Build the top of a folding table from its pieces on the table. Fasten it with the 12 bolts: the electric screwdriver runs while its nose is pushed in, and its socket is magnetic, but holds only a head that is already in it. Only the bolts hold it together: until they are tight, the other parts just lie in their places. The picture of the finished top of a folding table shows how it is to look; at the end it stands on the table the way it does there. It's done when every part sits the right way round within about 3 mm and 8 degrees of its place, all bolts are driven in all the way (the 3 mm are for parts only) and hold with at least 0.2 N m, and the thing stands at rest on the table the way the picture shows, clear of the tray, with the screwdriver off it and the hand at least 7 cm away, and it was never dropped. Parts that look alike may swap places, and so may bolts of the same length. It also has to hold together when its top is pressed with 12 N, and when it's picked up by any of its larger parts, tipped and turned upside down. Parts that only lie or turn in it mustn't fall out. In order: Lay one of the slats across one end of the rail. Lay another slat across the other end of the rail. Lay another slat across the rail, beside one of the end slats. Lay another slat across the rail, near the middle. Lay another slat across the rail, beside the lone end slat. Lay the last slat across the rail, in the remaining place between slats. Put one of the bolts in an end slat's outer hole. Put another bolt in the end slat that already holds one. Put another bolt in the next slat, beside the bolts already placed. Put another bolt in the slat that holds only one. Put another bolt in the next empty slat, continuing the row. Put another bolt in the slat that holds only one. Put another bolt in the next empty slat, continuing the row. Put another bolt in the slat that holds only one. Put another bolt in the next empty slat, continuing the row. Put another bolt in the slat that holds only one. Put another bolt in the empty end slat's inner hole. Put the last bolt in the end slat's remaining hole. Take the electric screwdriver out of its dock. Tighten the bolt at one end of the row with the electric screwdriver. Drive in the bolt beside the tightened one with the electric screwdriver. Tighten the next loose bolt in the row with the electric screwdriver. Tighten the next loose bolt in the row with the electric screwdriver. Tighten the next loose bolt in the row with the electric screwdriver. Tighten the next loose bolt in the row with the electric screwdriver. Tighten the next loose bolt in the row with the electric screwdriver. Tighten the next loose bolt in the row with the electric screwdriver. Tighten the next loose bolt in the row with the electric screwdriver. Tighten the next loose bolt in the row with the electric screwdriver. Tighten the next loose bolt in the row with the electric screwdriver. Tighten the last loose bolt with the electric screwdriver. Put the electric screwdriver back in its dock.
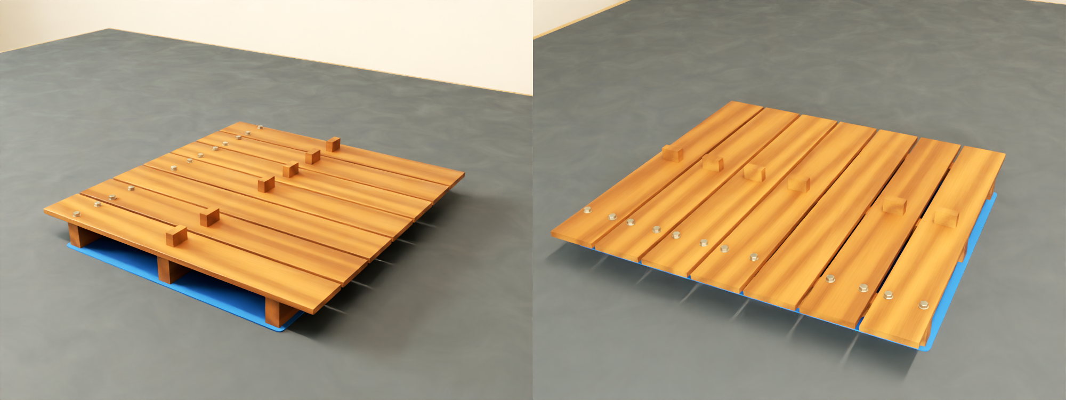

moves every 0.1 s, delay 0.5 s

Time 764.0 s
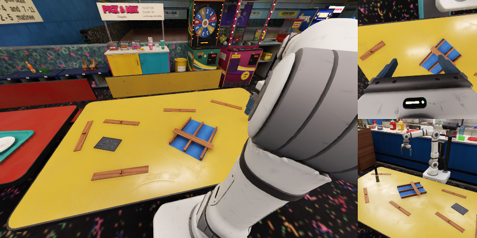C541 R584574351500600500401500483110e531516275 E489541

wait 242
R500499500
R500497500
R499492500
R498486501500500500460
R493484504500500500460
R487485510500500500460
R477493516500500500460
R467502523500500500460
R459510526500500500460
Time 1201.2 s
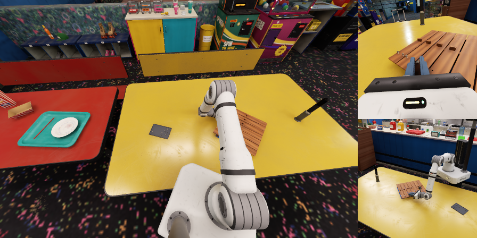C554 R598685394596525507506503400014e545587349 E522555

R500498500
R499494500
R497489499500500501500
R491485497500500503500
R482483495499500505500
R470483492499500509500
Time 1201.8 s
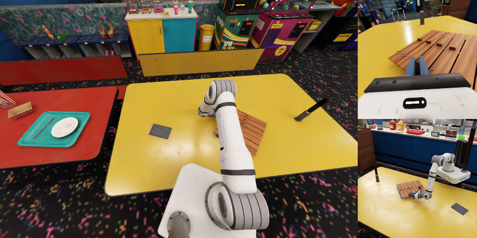C555 R598685394596526507506503400011e545586349 E522555

R460485490499500512500
R454487488499500514500
R451490486498500515500
R448491485498500516500
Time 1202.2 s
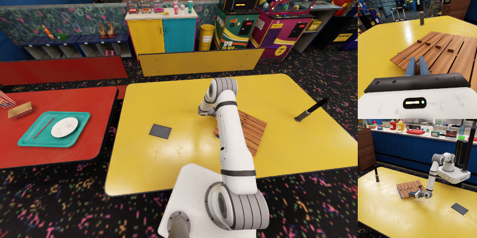C555 R596680393596529507506504400011e542579347 E522555

R447493484498500516500
R447495485498500516500
R449497486498500516500
R450498487498500516500
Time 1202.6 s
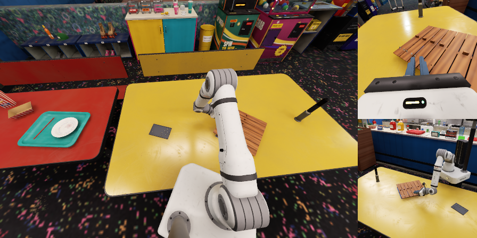C555 R579674388589545507506503400011e534565340 E522555

R451499486498500515500
R449499485498500515500
R447499485498500516500
R447499485498500517500
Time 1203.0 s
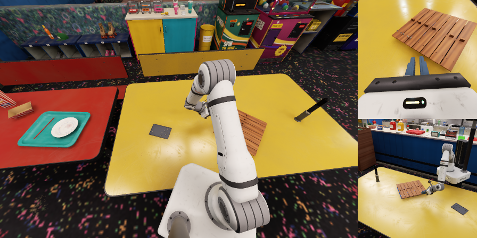C555 R558671382577563506507502400011e526555331 E522555

R448500486498500517500
R448501487498499516500
R448502487498499516500
R448503486498500516500
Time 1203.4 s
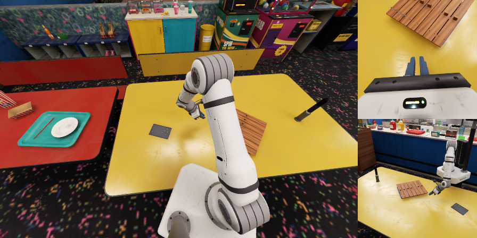C555 R537670376562578505507501400011e520548324 E522555

R449504487498500516500
R448505487499500517500
R448506487499499517500
R449507486498499516500
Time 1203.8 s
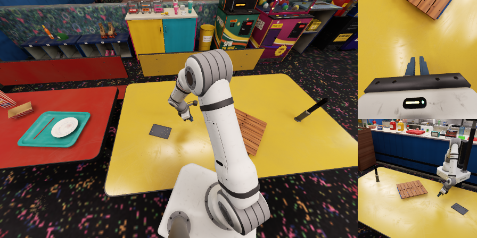C555 R516670371543590504508500400011e515544318 E522555

R449509487498499516500
R451512488499500515500
R456514489499500514500
R467514491499500511500
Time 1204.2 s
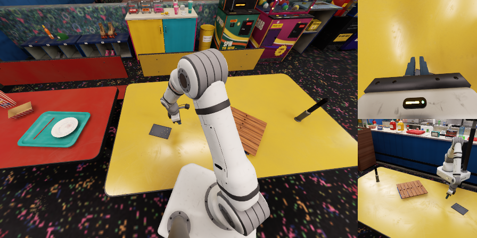C555 R496671365521598502508500400011e511542314 E522555

R478512495499500508500
R489508498
R495505499
hold
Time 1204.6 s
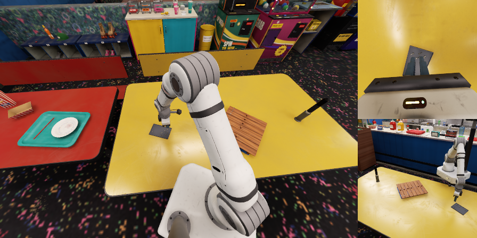C555 R476675360501600500509500400011e505545314 E522555

hold
hold
hold
hold
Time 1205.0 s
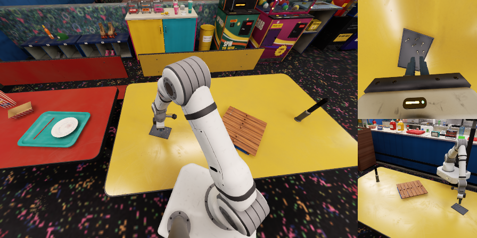C555 R468680358492600500509500400011e503547315 E522555

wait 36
R500501500
R501504500500499500500
R502509501500498500500
R503516501500497500500
R504520501500497500500
R504518500
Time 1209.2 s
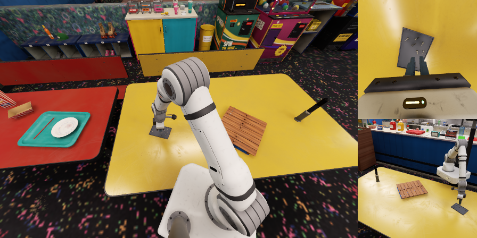C555 R468680358492600499509500400011e503547315 E522555

R502513500500499501500
R501509500
R500507500500499500500
R500505500
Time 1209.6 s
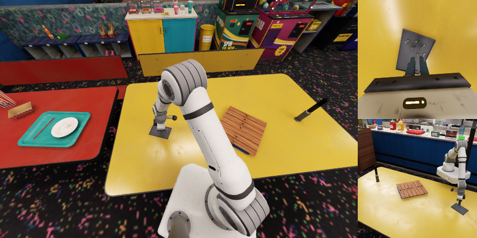C555 R469686358492600499513500401011e502551318 E522555

R500504500
R500504500
R500504500
R500503500
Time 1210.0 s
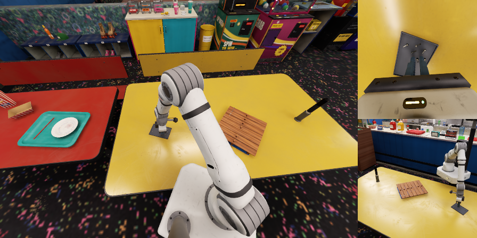C555 R470691358491600499514500401011e501554320 E522555

R500503500
hold
R500502500
R500502500500500500489
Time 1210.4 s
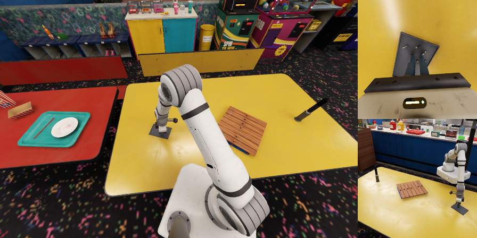C555 R470692358491600499514500401011e500556321 E522555

hold
hold
hold
hold
hold
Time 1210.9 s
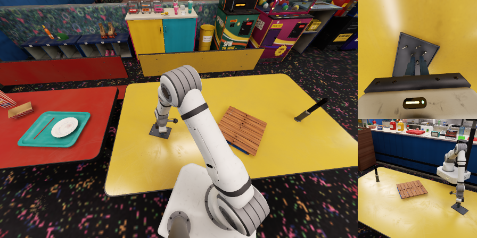C554 R470693358491600499514500401011e500556321 E522555

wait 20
R499500501
R500497501
R500491501
R505484501500500499500
R512480502500501496500
R523480505501501492500
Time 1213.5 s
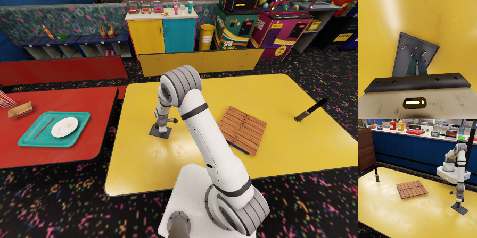C554 R470693358491600499514500401006e500556321 E522555

R535480508501500488500
R545482510501500485500
R551485512501501484500
R553487512501501483500
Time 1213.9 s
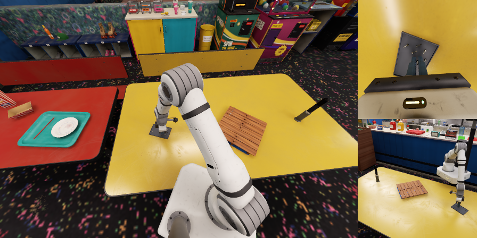C554 R471688358492600499514500401006e503552319 E522555

R553489512501501483500
R553490511502501482500
R554491512502501482500
R555491513502500482500
